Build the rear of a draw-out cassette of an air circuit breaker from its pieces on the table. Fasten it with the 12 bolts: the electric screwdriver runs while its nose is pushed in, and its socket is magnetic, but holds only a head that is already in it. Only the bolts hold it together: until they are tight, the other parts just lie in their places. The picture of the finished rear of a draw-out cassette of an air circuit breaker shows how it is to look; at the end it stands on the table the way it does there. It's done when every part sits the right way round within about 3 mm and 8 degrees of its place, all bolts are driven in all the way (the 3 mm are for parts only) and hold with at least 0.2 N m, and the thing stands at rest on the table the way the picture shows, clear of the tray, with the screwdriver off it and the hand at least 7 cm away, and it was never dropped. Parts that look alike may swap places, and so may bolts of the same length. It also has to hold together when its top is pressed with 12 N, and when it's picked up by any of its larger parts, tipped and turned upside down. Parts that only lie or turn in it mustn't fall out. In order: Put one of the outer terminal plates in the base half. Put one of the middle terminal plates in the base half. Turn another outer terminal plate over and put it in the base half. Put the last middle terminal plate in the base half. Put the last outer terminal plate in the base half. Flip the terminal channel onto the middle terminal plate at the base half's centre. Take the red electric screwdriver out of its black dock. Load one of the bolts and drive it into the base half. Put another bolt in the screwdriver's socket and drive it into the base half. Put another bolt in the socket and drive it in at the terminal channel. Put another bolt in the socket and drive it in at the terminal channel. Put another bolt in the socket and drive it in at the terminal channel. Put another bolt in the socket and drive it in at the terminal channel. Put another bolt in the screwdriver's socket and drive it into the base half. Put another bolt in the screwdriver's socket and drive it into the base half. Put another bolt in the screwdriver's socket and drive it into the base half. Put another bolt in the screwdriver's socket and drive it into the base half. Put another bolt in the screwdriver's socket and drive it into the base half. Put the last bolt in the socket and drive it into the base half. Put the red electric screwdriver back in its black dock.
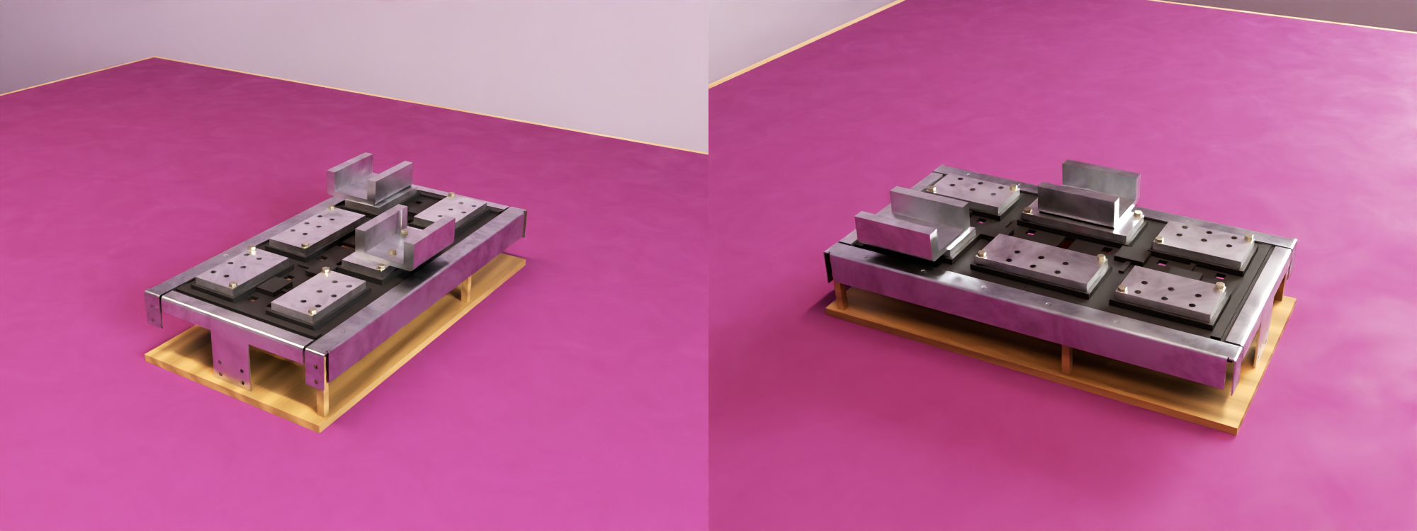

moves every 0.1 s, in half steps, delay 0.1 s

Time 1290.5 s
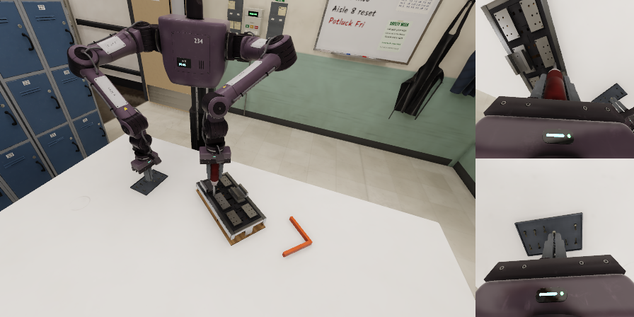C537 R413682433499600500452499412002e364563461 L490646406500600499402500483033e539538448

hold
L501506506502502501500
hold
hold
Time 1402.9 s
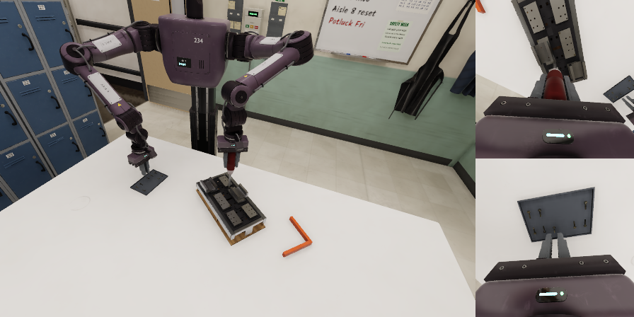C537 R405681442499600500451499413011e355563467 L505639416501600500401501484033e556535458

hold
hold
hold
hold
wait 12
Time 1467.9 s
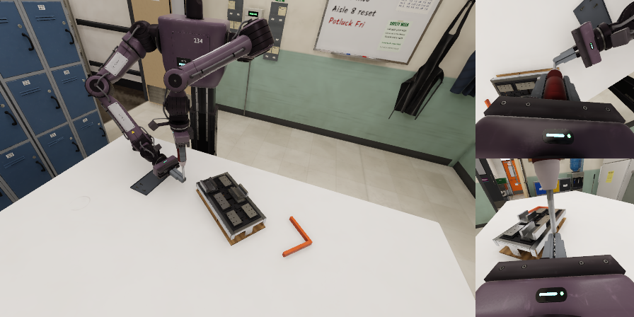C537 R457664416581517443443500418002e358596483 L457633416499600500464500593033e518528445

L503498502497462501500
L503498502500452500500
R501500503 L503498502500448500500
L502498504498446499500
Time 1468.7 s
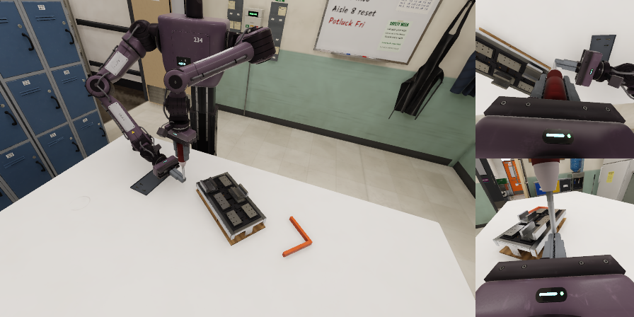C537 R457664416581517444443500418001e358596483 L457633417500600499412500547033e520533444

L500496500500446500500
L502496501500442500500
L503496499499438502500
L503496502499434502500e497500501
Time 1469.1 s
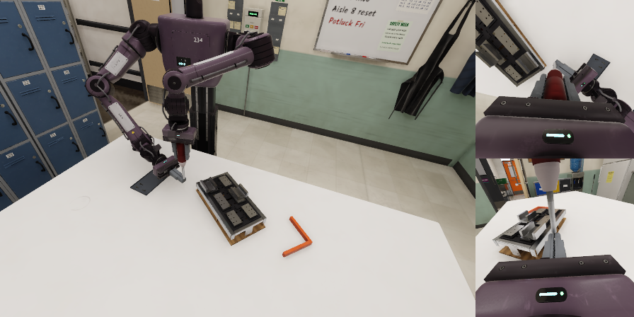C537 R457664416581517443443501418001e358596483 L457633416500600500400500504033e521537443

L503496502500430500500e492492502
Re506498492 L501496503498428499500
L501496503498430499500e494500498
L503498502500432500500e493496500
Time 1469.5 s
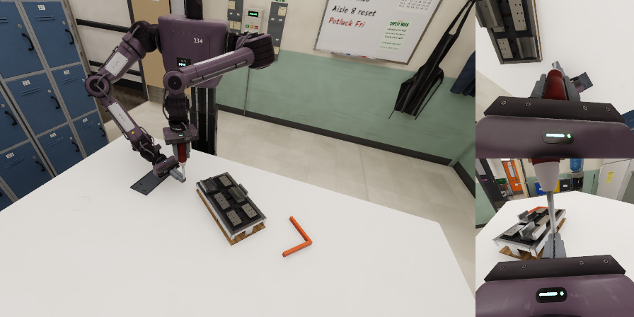C537 R457664416581517443443500418002e358596483 L457633416500600500412500452033e521537443

L502498504500438500500
L502498504498448499500e494504498
L501498503500460500500e490492500
L502498504500476500500
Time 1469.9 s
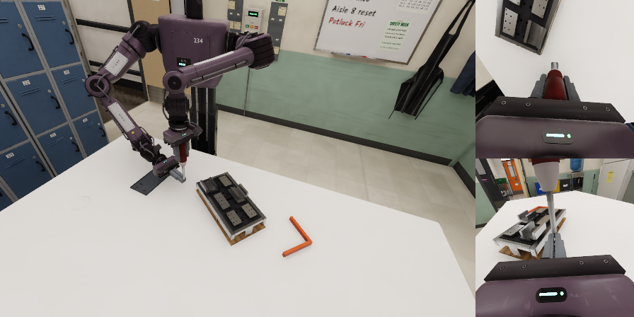C537 R457664416581517443443500418002e358595482 L457633416500600500441500419033e521537443

L501498503500490500500
R500496500
hold
hold
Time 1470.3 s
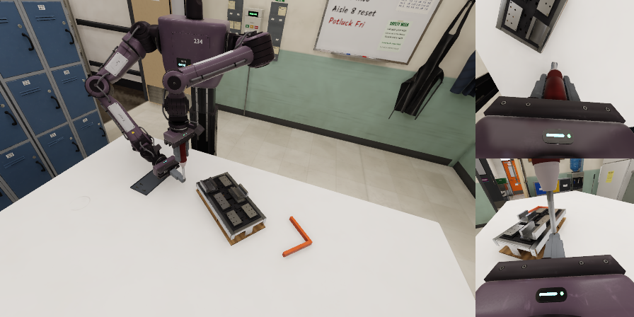C537 R457664416581517443443500418000e358596482 L457634416500600500448500415033e520536444

hold
hold
hold
hold
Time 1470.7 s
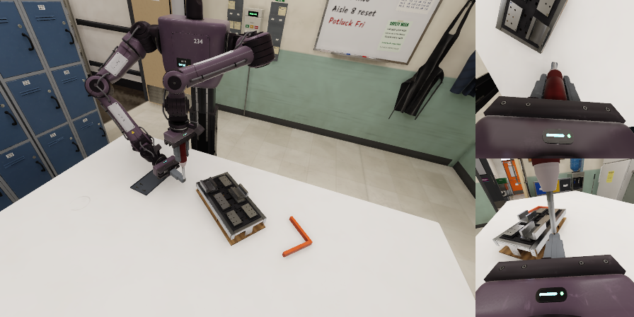C537 R457664416581517444443500418000e358596482 L457634416500600500447500415033e521536444

hold
hold
L502500504
L502498504
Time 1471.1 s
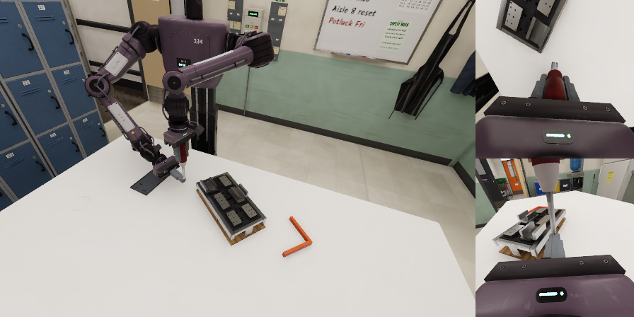C537 R457664416581517443442500418000e358596482 L457634416500600500447500415033e520536444

hold
hold
hold
hold
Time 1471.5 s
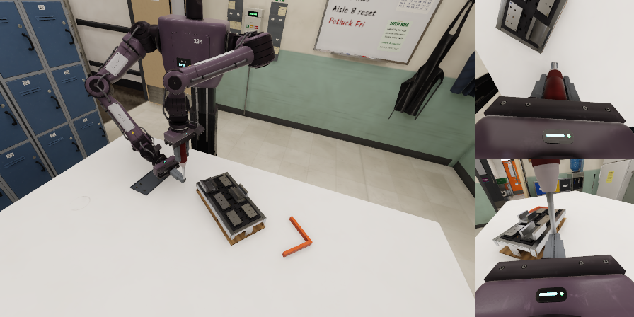C537 R457664416581517444443500418000e358595482 L458634416500600500447500415033e521536444

hold
hold
hold
hold
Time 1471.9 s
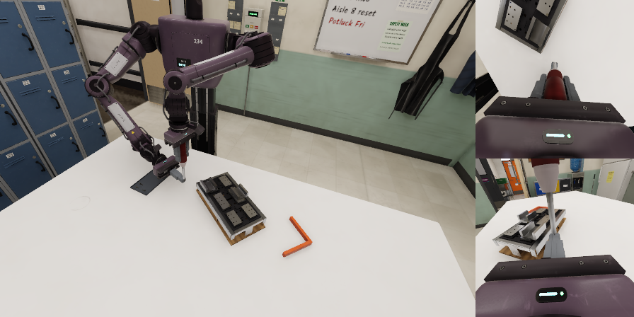C537 R457664416581517444443500418000e358596482 L458634416500600500447500415033e521536444

hold
hold
hold
hold
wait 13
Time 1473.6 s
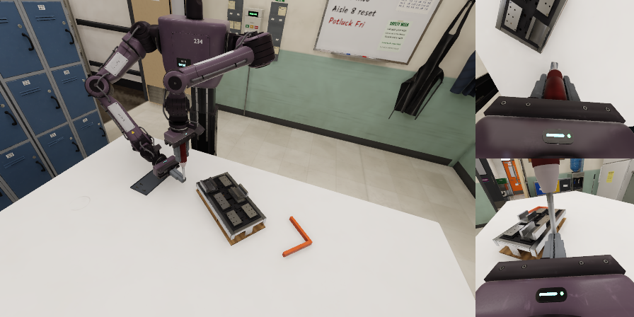C537 R457664416581517444443500418001e358596482 L457634416500600500447500415033e521536444

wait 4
L501496503501500498500
hold
hold
hold
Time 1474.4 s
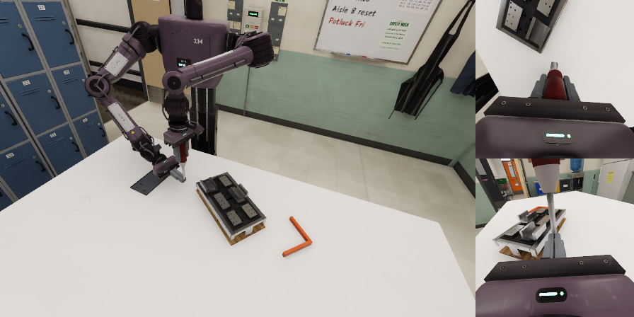C537 R457664416581517444443500418001e358596482 L457634416501600500447500415033e520536443

hold
hold
hold
hold
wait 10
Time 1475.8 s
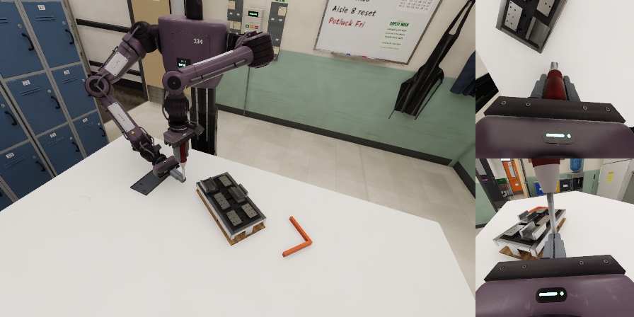C537 R457664416581517444443500418001e358596482 L457634416501600500447500415033e520536443

hold
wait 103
R501500503500500500515
R501500503500500500508
hold
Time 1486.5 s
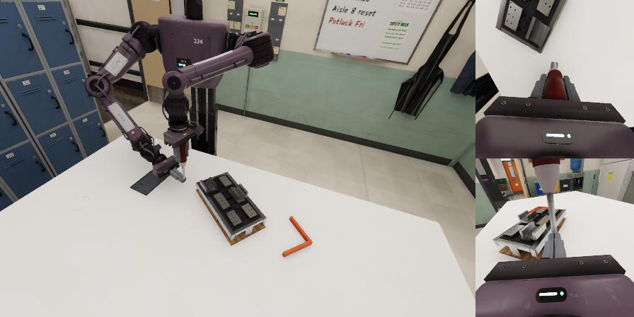C537 R457664416581516444443500418001e358596482 L457634416501600500447500415033e520536443

R502498501
R495496507
R482494516
R465496522510502500500 L506492502499502502500
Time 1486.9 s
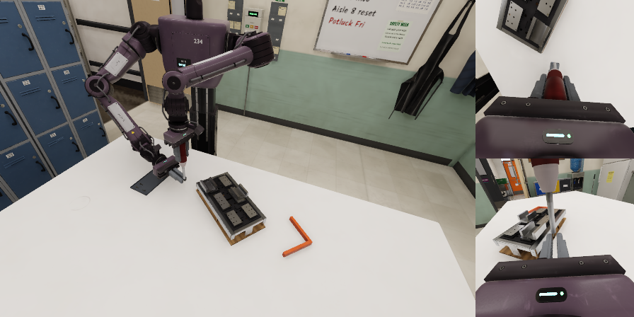C537 R457664417581517444443501418008e358595483 L457634416501600500447501415033e520536443

R460500523529506496500 L516482501499506502500
R460506516549510492500 L536478498500512500500
R464512510562516491505 L559484495500522500500e539480510
R468516507567520490500 L578490493500530500500
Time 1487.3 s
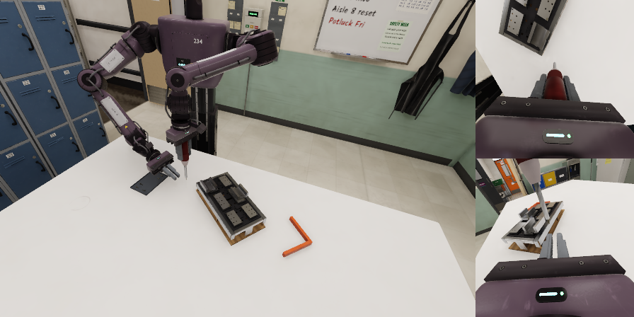C537 R448664421579526444439520423008e349590486 L461631416500600500443500418033e524535444

R471516507569524491500 L590494489500534500500
R467518509568528493500 L597496489500536500500
R466516508565532494500 L597494489500538500500
R464516507564536495497 L596494491500538500500e552486531
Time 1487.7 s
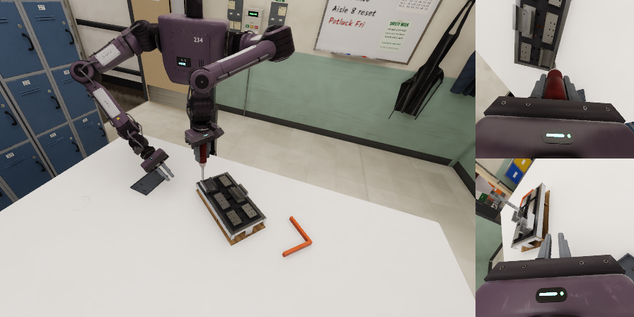C537 R441668422572549450431557456013e344584489 L480630413500600500424500435033e538531449

R466514508563540497500e490482493 L594494489500538500500
R464514510559542499507 L593494488498538499500e550502529
R466514508558546501500 L594496489498538499500
R464516507557550502500 L589500490500534500500
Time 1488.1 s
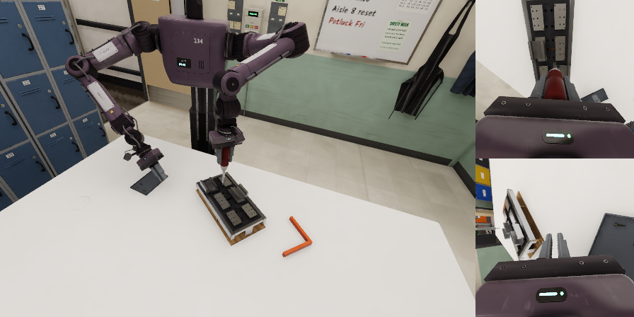C537 R432672424559569458428568510010e341580489 L501629410500600499408500460033e551529457

R463514508554552503500 L575504493500530500500e530512520
R462512510550554505500 L551514496499522497500e522526510
R462512510547556506500 L524528500501512498500
R462512510543558508500 L509530501500504500500
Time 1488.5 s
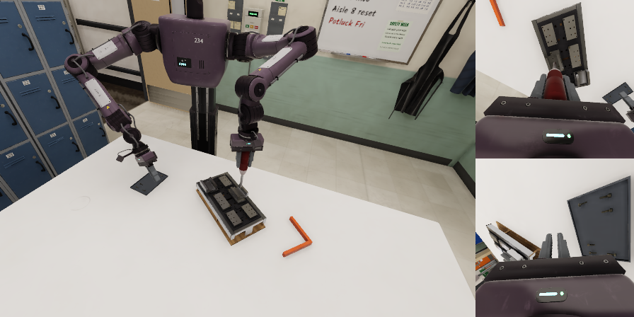C537 R424675425543585469442552562010e342579487 L518632408500600499402500482033e560532462

R462514510541560511500 L501524503
R463512511537562513500 L499512504
R462512510535564516500
R463510511532564517500e533508467
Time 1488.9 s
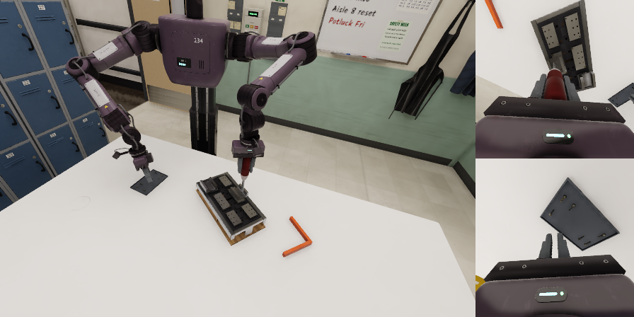C537 R416678427525595482477524594010e345580484 L519638407500600500401500484033e560535461

R466510511526560518500
R470508509520552516500
R476506507515542513500
R481504506511532512500
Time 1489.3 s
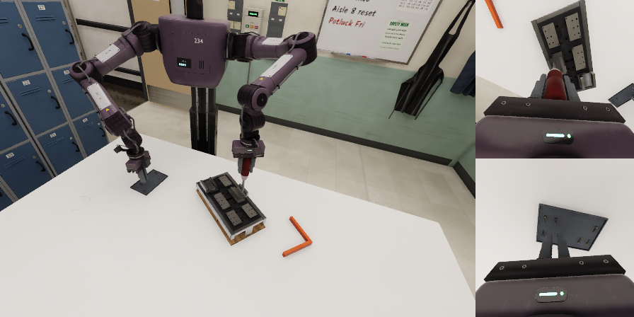C537 R408680429507600495520504598010e351582478 L519638408500600500401500484033e560536462

R488502504506522509500
R493500503504512505500
hold
hold
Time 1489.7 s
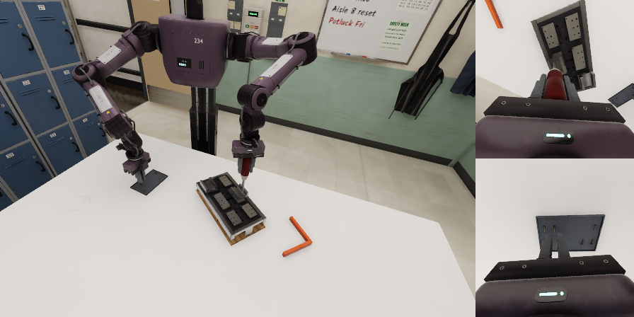C537 R405681429500600500537500593010e354584476 L519638408500600500401500484033e560536462

hold
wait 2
L499498502
hold
hold
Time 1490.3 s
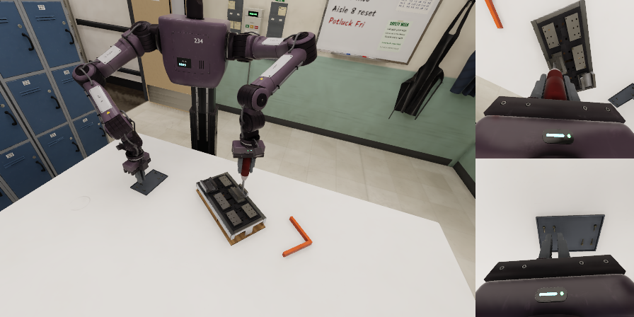C537 R405681429500600500537500593010e355584476 L519638408500600500401500484033e560536461

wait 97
R498504503
R498518503 L498498503
R498524503 L498502503
R499522502 L498506503
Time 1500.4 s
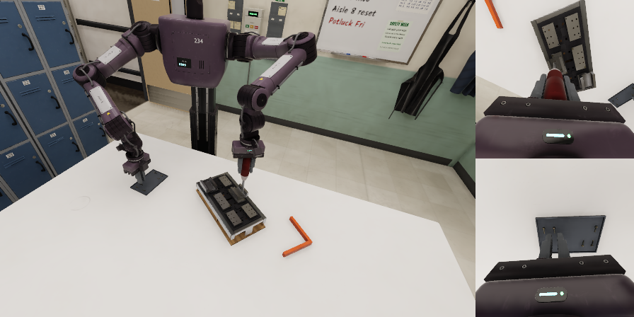C537 R405683430500600501537500593010e355584476 L519638408500600499401500484033e560536461

R499518502 L499506502
R499512502 L501506503
R499506502 L501504503
R501504503 L499502504
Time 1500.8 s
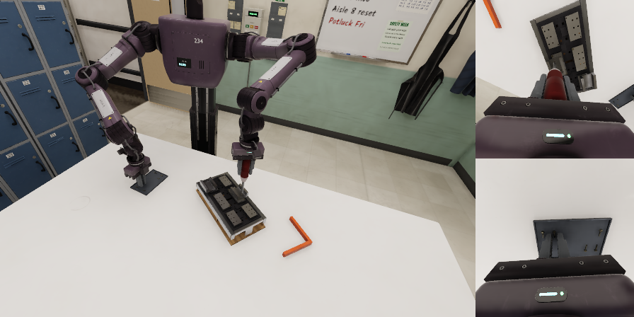C537 R405688429500600501537500593010e356586476 L519640408500600500401500484033e560537461

R501504503498498499490 L498500503
L498500503
Le498514496
L501498503
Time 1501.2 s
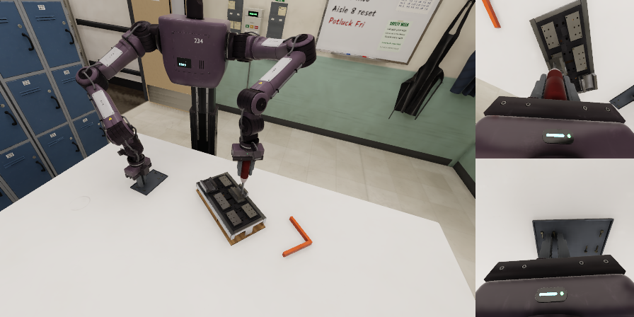C537 R405688429500600500536500593010e356586476 L519641408500600499401500484033e560537461

hold
hold
L496498502
hold
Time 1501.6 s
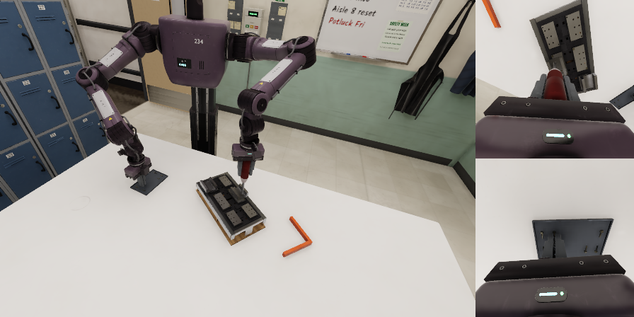C537 R405688430500600500536500593002e356587476 L519641408500600500401500484033e560539461

L497498501
L500498500
L502498501
L502496504
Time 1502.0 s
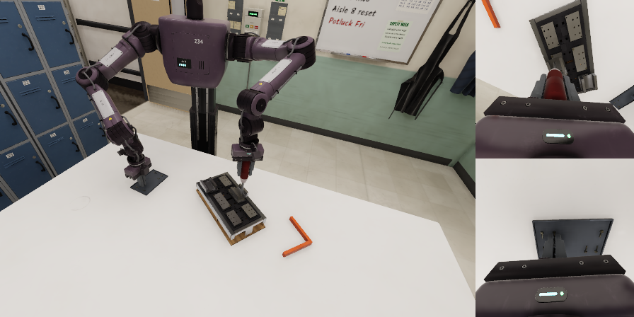C537 R405688430500600500536500593002e356587476 L519641407500600500401500484033e560539461

L501496506
L498498503
hold
hold
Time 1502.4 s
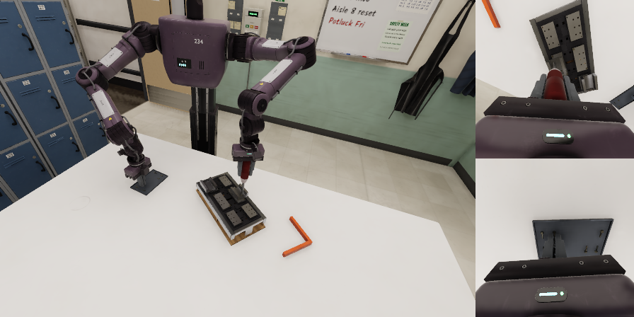C537 R405688430500600500536500593002e356587476 L519642408500600499401500484033e560539461

hold
hold
hold
hold
hold
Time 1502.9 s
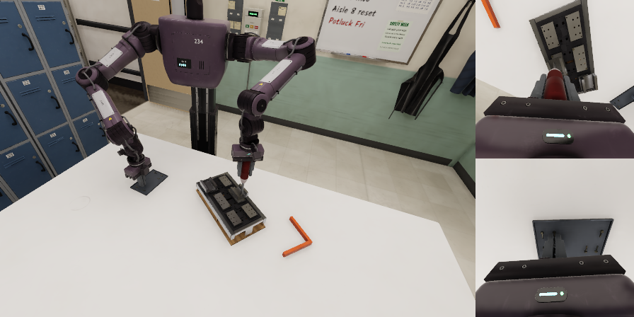C537 R405688430500600500536500593002e356587476 L519642408500600499401500484033e560539461

hold
hold
hold
L499498502
R499496502 L501500503
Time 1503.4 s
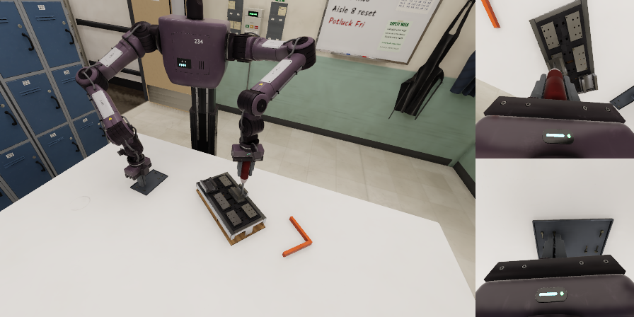C537 R405688430500600500536500593002e356587476 L519642408500600499401500484033e560539461

R499494502 L501500503
R499492502 L499500502
R499490502 L499500502
R499488502 L501498503
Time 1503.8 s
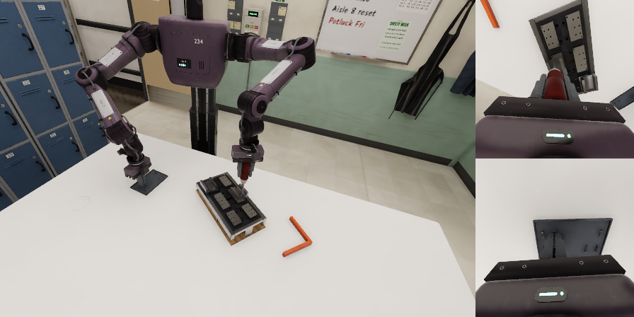C537 R405687429500600500536500593002e356586476 L519643407500600500401500484033e560539461

R499488504 L502496504
R501488503 L501496506
R501488503 L499498504
R501488503 L498498503
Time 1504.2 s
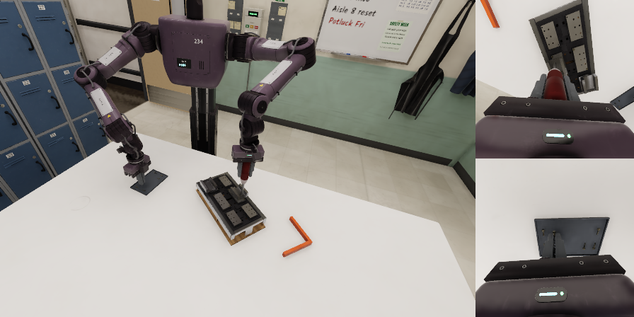C537 R405685429500600500536500593002e355585476 L519643408500600499401500484033e560540461

R499488502 L496500502
R499486502 L499502504
R499488502 L501504506
L501508506
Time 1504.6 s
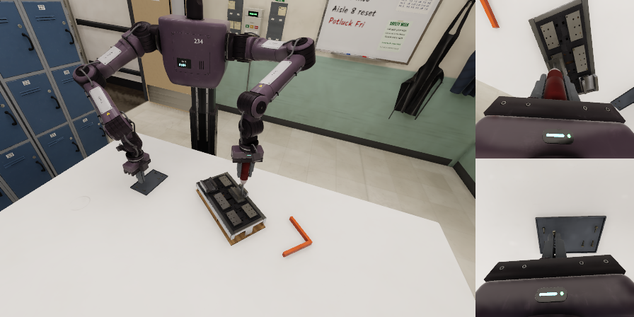C537 R405682430500600500536500593002e354585476 L519643408500600499401500484033e560540461

L501510506
hold
hold
L501506506
